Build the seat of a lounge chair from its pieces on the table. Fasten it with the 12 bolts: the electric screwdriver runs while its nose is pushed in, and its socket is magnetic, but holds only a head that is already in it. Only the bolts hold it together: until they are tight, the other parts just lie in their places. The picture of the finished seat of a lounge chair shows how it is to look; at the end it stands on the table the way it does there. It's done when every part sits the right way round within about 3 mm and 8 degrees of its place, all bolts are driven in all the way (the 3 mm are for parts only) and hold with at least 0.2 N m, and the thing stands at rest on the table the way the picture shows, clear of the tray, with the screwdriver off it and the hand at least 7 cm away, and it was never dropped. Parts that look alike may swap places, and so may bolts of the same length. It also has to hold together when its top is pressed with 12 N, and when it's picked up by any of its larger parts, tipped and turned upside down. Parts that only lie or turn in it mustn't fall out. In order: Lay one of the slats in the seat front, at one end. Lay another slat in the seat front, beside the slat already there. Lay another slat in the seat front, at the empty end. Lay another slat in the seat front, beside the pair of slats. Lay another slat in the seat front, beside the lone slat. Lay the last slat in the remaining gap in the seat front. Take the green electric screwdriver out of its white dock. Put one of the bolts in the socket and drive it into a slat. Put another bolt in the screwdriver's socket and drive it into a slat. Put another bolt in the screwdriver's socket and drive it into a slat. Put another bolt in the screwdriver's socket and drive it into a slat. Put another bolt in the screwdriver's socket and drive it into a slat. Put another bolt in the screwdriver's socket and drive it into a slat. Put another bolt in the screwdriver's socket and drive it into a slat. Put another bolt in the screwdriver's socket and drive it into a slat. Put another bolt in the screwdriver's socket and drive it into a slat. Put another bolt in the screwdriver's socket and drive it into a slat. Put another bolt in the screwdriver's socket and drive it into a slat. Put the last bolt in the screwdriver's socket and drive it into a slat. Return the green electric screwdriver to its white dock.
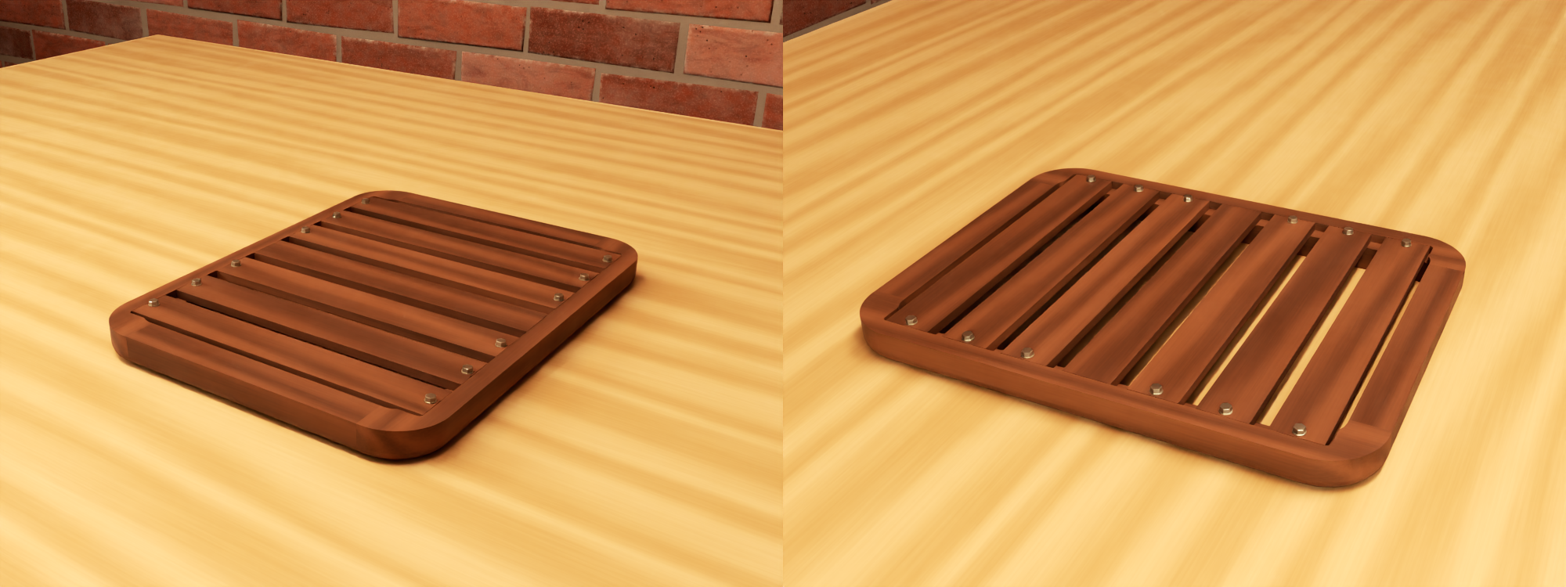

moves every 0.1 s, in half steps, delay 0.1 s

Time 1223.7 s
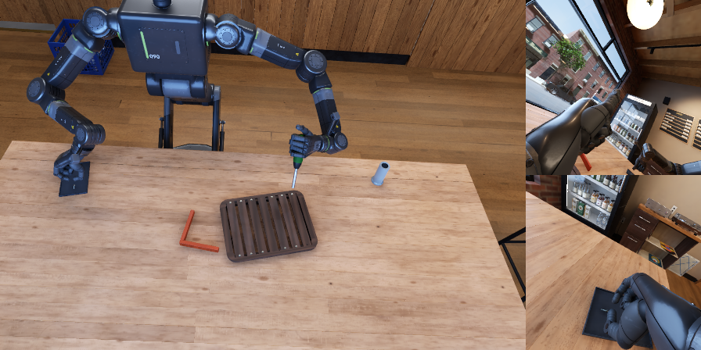C553 R344767441498598479400498499003t518533607i518560608m507543574r490540566l479539560e313725507 L528718461401494514509553584000t565405579i522467565m505470562r489473556l473461572e555703535

hold
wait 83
R498498501500494500500
R498498501500480500500
R496496501500464500500
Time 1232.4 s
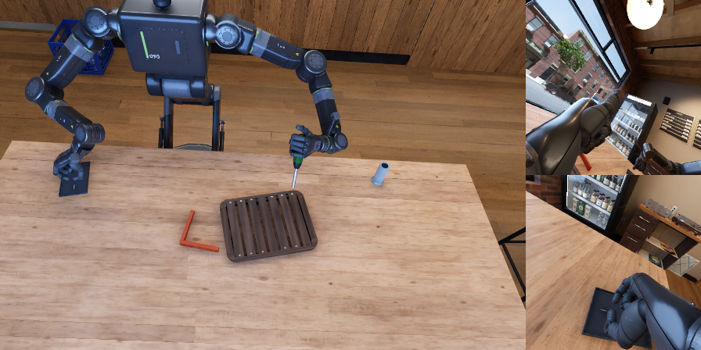C553 R344767441499598480400498496003t518533607i518560608m507543574r490540566l479539560e312724508 L528719461401494514509553584000t565405579i522467565m505470562r489473556l473461572e555703535

R496494501502450499500
R496494501502442499500
R496496498500438500500
R496496498499438498500e450454537
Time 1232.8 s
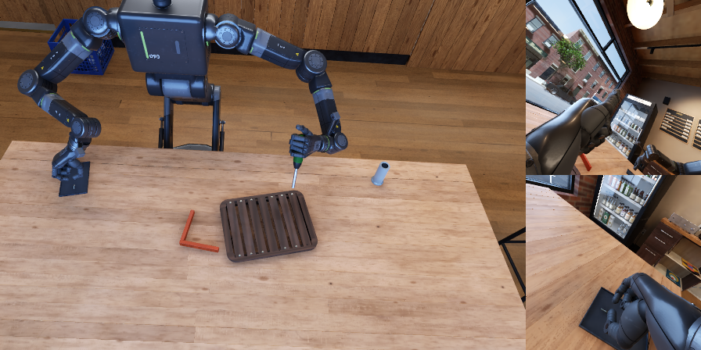C553 R344766442505598482407498463003t518533607i518560608m507543574r490540566l479539560e303718515 L528718461401494514509553584000t565405579i522467565m505470562r489473556l473461572e555703535

R498496497499440498500
R498494497499438498500
R497494495500438500500
R495494496500438500500
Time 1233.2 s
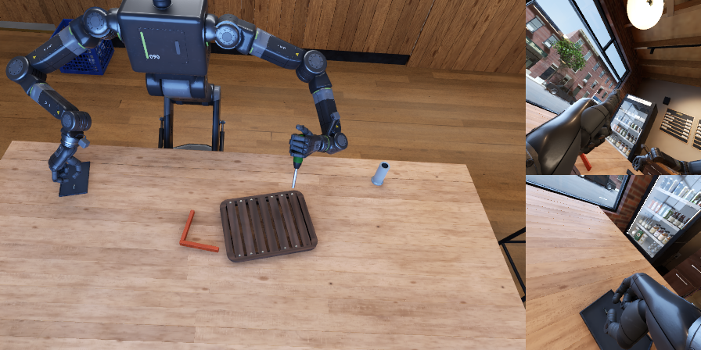C553 R345766442512598485431498428003t518533607i518560608m507543574r490540566l479539560e295709522 L528719461401494514509553584000t565405579i522467565m505470562r489473556l473461572e555703535

R495496496499440498500
R497496495501440497500
R497498495502438499500
R497498495500438500500
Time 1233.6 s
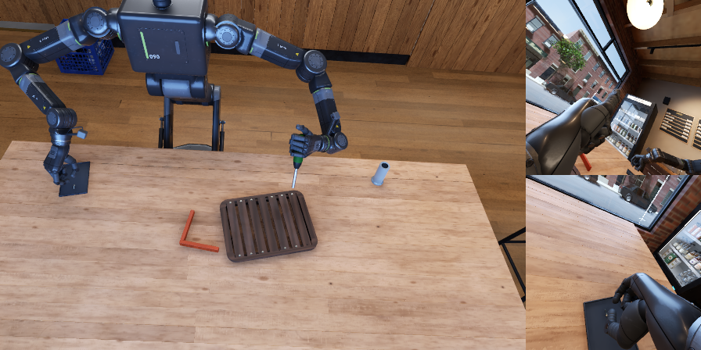C553 R344765442517598492466499406003t518533607i518560608m507543574r490540566l479539560e291702527 L528718461401494514509553584000t565405579i522467565m505470562r489473556l473461572e555703535

R495498496499438498500
R497498495499440498500
R497498495500440500500
R498498494500438500500
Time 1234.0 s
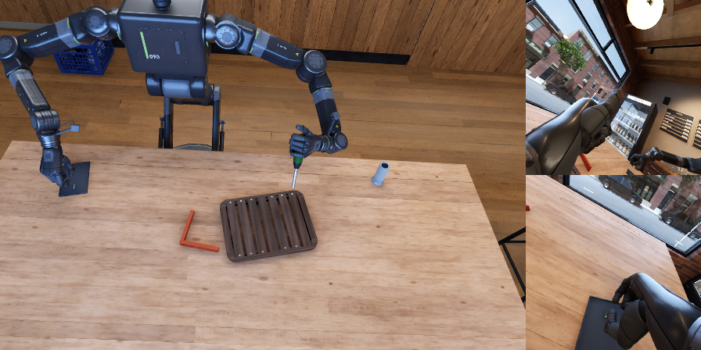C553 R343765442519598500507499400003t518533607i518560608m507543574r490540566l479539560e289698528 L528718461401494514509553584000t565405579i522467565m505470562r489473556l473461572e555703535

R498496494500438500500e505490478
R498498494500438500500
R501498494500438500500
R501500497502438499500
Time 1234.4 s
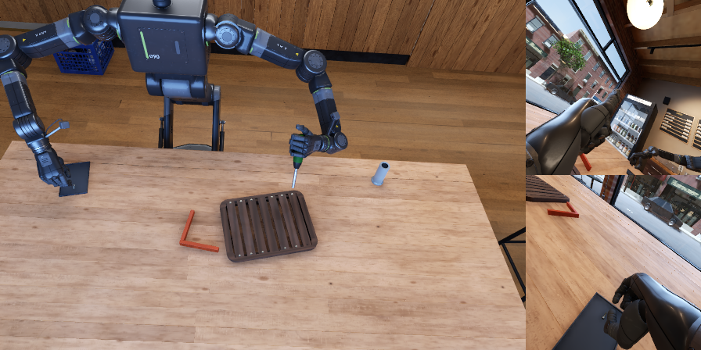C553 R342765441517598508547499411003t518533607i518560608m507543574r490540566l479539560e291697523 L528718461401494514509553584000t565405579i522467565m505470562r489473556l473461572e555703535

R501498497501438497500
R501498497499438498500
R501498494499436498500
R501500494500438500500
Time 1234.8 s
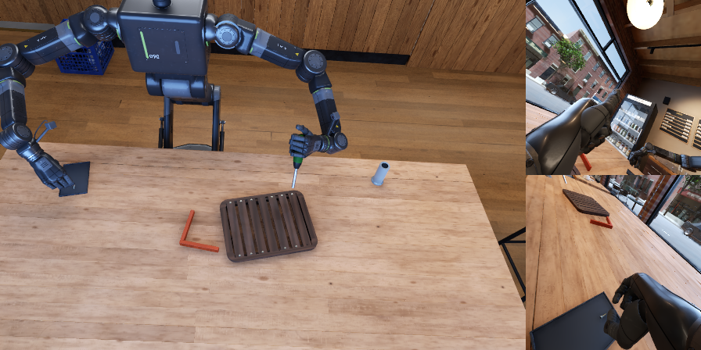C553 R342765441513598514575499434003t518533607i518560608m507543574r490540566l479539560e294701517 L528719461401494514509553584000t565405579i522467565m505470562r489473556l473461572e555703535

R501504497500438500500
R500506500500446500500
R500510500500464500500
R500508500501480502500
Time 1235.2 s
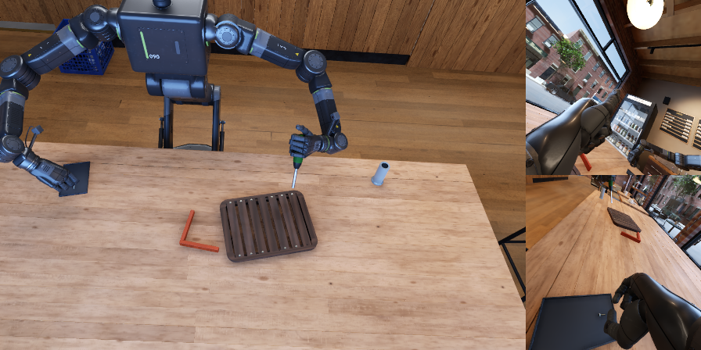C553 R341766440507598518595499469003t518533607i518560608m507543574r490540566l479539560e301705507 L528719461401494514509553584000t565405579i522467565m505470562r489473556l473461572e555703535

R498508501501490502500
R500504500500492500500
R498504501
hold
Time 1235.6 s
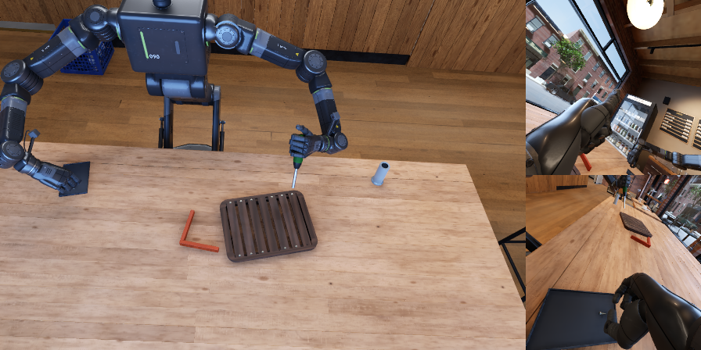C553 R341767440505598519598499480003t518533607i518560608m507543574r490540566l479539560e303706504 L528719461401494514509553584000t565405579i522467565m505470562r489473556l473461572e555703535

hold
hold
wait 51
R496516505500498500500
R492544510e506510501
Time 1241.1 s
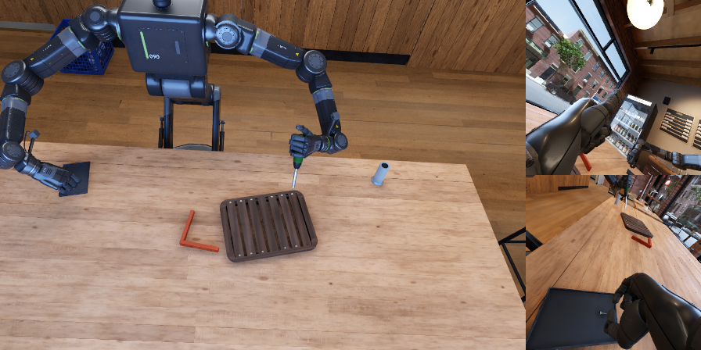C553 R341768440505598519598499481003t518533607i518560608m507543574r490540566l479539560e304707504 L528719461401494514509553584000t565405579i522467565m505470562r489473556l473461572e555703535

R490554511
R494540506
R498524501
R500516500
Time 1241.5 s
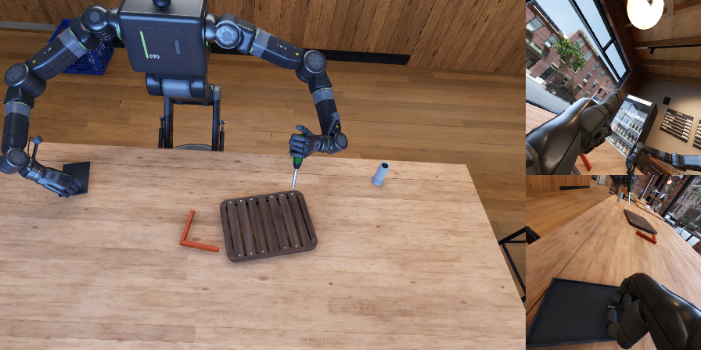C553 R340777441505598519598499481003t518533607i518560608m507543574r490540566l479539560e305709504 L528719461401494514509553584000t565405579i522467565m505470562r489473556l473461572e555703535

R498510501
hold
Ri499501500
Rt500502500i500498500
Rt500501500l500500499
R498508501t500503499i501496499m500500498r500500498l500500498
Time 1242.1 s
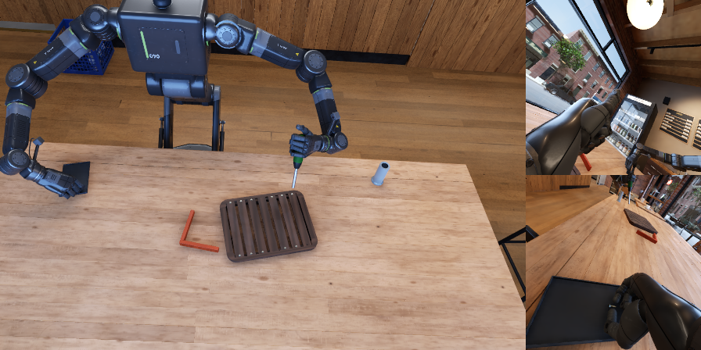C553 R340778441505598519598499481001t518535606i518559607m507543574r490540566l479539560e305710504 L528719461401494514509553584000t565405579i522467565m505470562r489473556l473461572e555703535

Rt500505498i501495498m500500497r500500497l501500497
Rt500505498m500500497r500500497
Ri500497499m500500497r500500497l501500497
R497504502t500502500m500500497r500500497
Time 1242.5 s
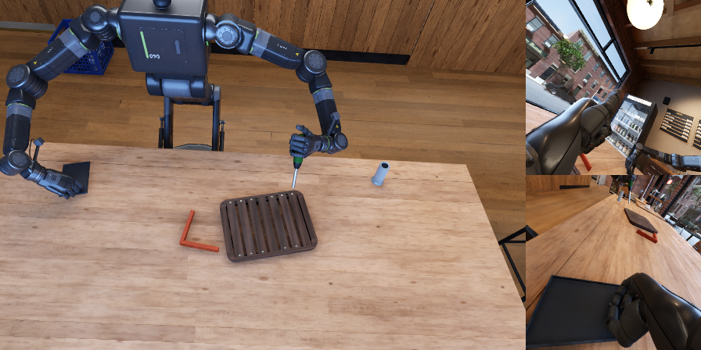C553 R340778441505598519598499481000t518540603i519554605m507544570r490540563l480539556e306710503 L528719461401494514509553584000t565405579i522467565m505470562r489473556l473461572e555703535

Rt500501501i500499501m500500497r500500497l500500498
Rt500502500i500498500m500500497r500500497l500500498
R497498502t500503500i500497500m500500497l500500498
R497492502m500500497r500501497l500501498
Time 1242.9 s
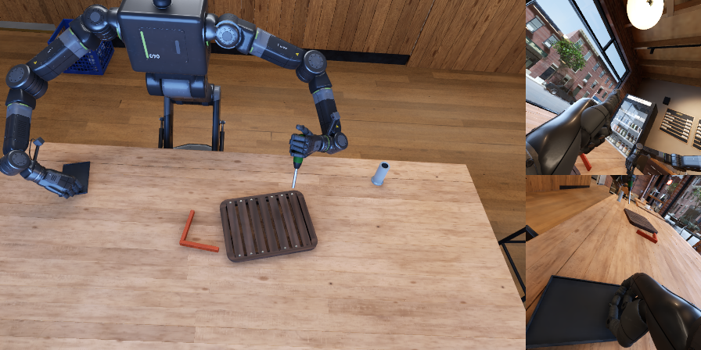C553 R340778441505598519598499481000t518540604i519554606m507544566r490540559l479539553e306710503 L528719461401494514509553584000t565405579i522467565m505470562r489473556l473461572e555703535

R498486501
R500482500t500504498i501496498m500501498l500501499
R500478500r499501499l500501499
R498478501
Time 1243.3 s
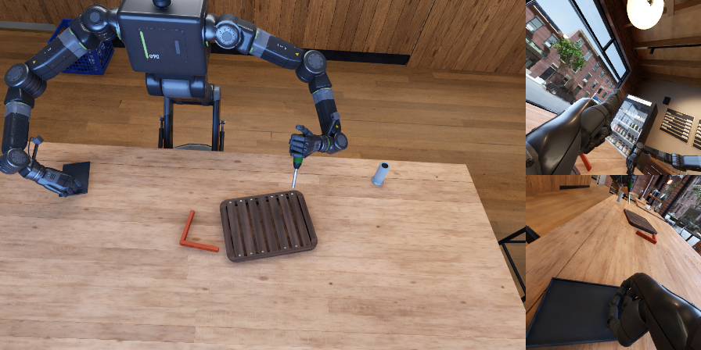C553 R340775441504598519598499481000t518540605i519554606m507544563r490541557l479541552e305709504 L528719461401494514509553584000t565405579i522467565m505470562r489473556l473461572e555703535

Rr500501499l500501499
R498494501r500502499
hold
hold
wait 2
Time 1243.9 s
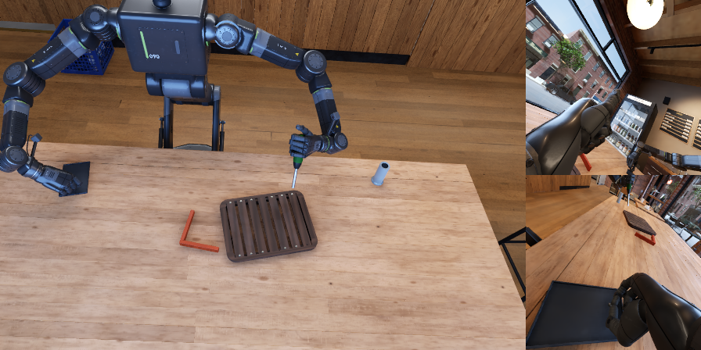C553 R340773441504598519598499481000t518540605i519553606m507545563r490543556l478542551e304708504 L528719461401494514509553584000t565405579i522467565m505470562r489473556l473461572e555703535

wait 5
Rt500504499
Ri500495498
hold
Rt501504498i501495497
Rt501505498i501495497
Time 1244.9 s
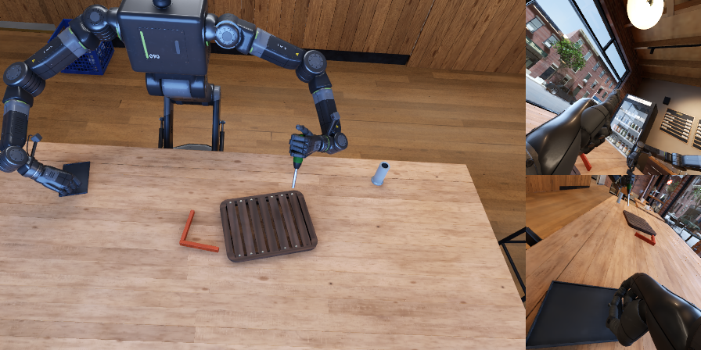C553 R340773441504598519598499481000t518540605i519553607m507545563r490543556l478542551e304708504 L528719461401494514509553584000t565405579i522467565m505470562r489473556l473461572e555703535

hold
hold
hold
Ri501494497
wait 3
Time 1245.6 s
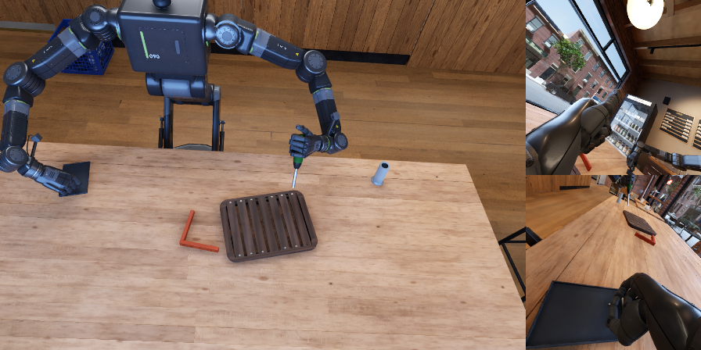C553 R340773441504598519598499481000t518540606i519553608m507545563r490543556l478542551e304708504 L528719461401494514509553584000t565405579i522467565m505470562r489473556l473461572e555703535

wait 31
Ri501494496
hold
hold
hold
hold
hold
Rt500505497
hold
hold
hold
hold
R498496501 L496496501
R498480501 L482486502499502498500
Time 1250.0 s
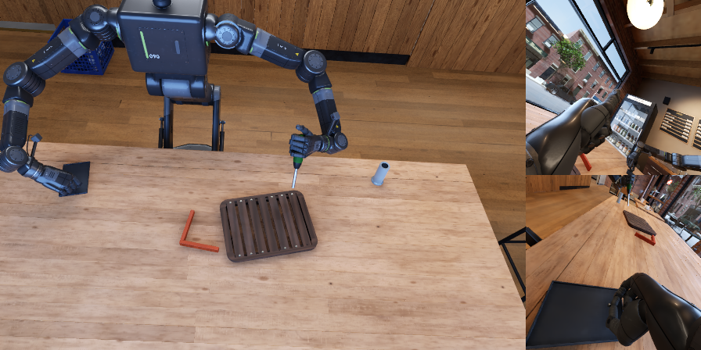C553 R340773441504598519598499481000t518540606i519553608m507545563r490543556l478542551e304708504 L528719461401494514509553584000t565405579i522467565m505470562r489473556l473461572e555703535

R498460501 L463474502500506500500
R503440501505504497500 L436468501501510502500
R512432500512510492500 L412466500501512504500
R517440501518514491500 L397466500501514504500
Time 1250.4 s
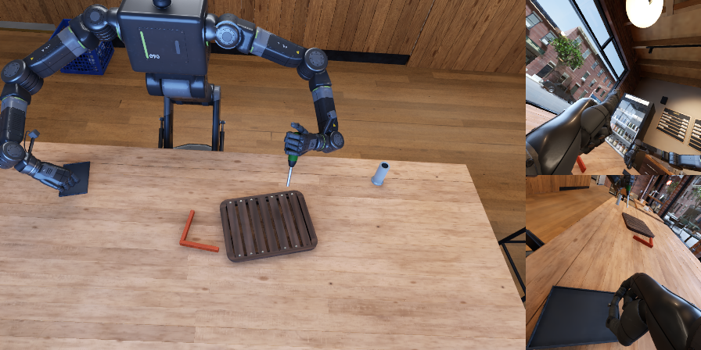C553 R341765441506598521598498480000t518540606i519553608m507545563r490543556l478542551e303705504 L519715461402493519512552584000t565405579i522467565m505470562r489473556l473461572e556700536

R518454498521516491500e503486486 L394466502499514503500
R516468499522516490500 L394468502499514503500
R516474502519514490500 L395470504501514504500
R517478503519514490500 L394470502502516503500
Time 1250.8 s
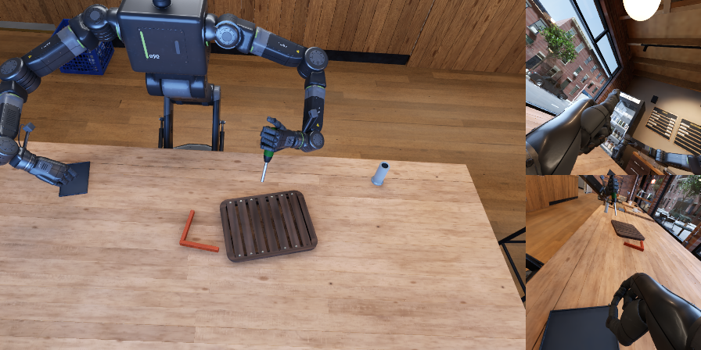C553 R345756441515593533595496469000t518540606i519553608m507545563r490543556l478542551e303703502 L499708462405489528519552583000t565405579i522467565m505470562r489473556l473461572e556701535

R517480501521516491500 L396470501502516503500
R516484502521516491500 L395468500501514504500
R517486503519516490500 L393468501501514504500
R515486505519516490500 L391468502501514504500
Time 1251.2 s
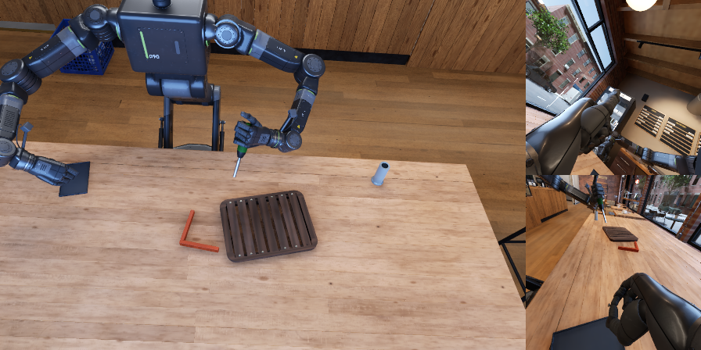C553 R349753442525587543591495459000t518540606i519553608m507545563r490543556l478542551e304704501 L479703462409485538526552582000t565405579i522467565m505470562r489473556l473461572e552708529

R514484503519516490500 L393468501502514503500
R516484502521514491500 L394468502502514503500
R518486502521514491500 L394468502499516503500
R518486502521514491500 L396468501501516504500
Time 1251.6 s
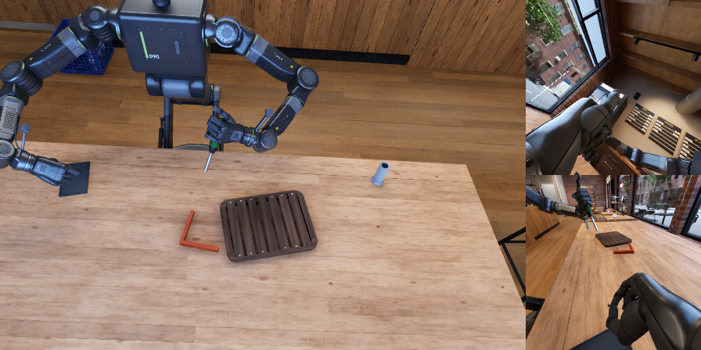C553 R353750442535578551586495449000t518540606i519553608m507545563r490543556l478542551e305705501 L459697463414481547533551579000t565405579i522467565m505470562r489473556l473461572e545716520

R518486502519516490500 L396468499501514504500
R518486502519516490500 L395470500501514504500
R519486504518516491500 L391472502501514504500r500498496
R518486502518514491500 L391472502501514504500
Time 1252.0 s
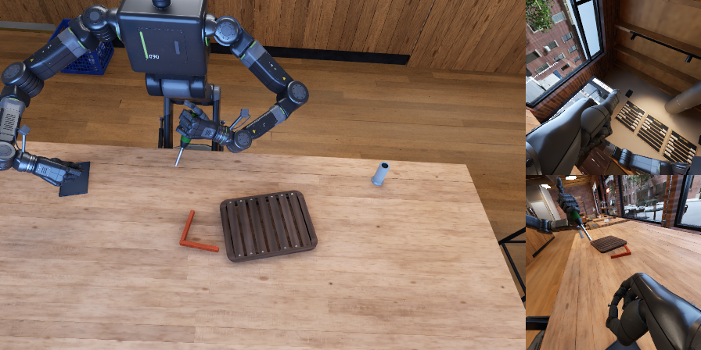C553 R357747442546568557579497439000t518540606i519553608m507545563r490543556l478542551e305706501 L439692463420478556539552576000t565405579i522467565m505470562r489473556l473461572e534723507

R518486502521516491500 L391470502501514504500
R518486502521516491500e498498504 L393468501501514504500
R519484504521516491500 L397466503502516503500
R519484504519516490500 L397468503502516503500
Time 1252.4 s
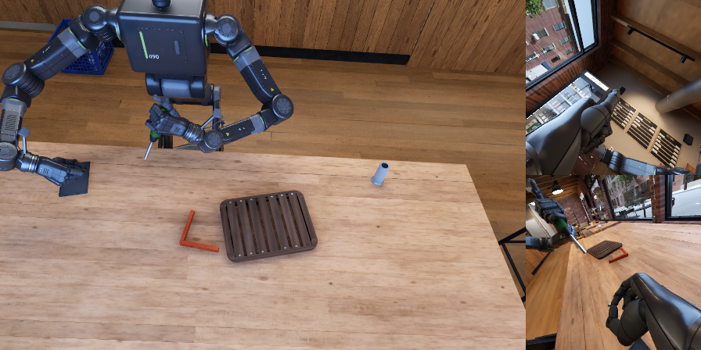C553 R361744442556557560573502431000t518540606i519553608m507545563r490543556l478542551e305706502 L418686464428474564545553572000t565405579i522467565m505470562r489473556l473461572e519726494

R522486505519514490500 L397472503501514504500
R522484505518514491500 L412476500499512503500
R525482505519516492500 L433480501499508503500
R529480507519516492500 L461486502
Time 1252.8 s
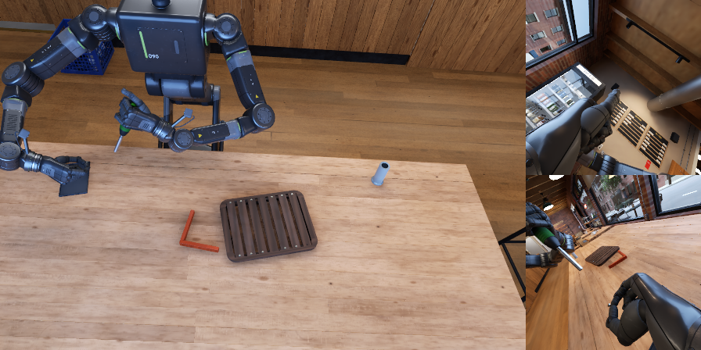C553 R364741443564546561567506426000t518540606i519553607m507545563r490543556l478542551e304707504 L401682464434471570550553569000t565405579i522467565m505470562r489473556l473461572e506727487

R536476508518514491500 L485492503500502500500
R545468511518512491500
R552462514516512492500
R546464513509508496500
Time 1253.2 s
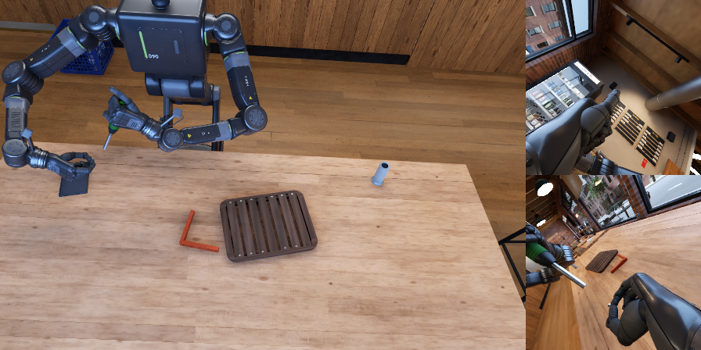C553 R373735444573533559559513420000t518540606i519553607m507545563r490543556l478542551e302707507 L396680464436470571551553568000t565405579i522467565m505470562r489473556l473461572e501726484

R535472510
R524480508
R516486506
R509490503 L502496503498500501500
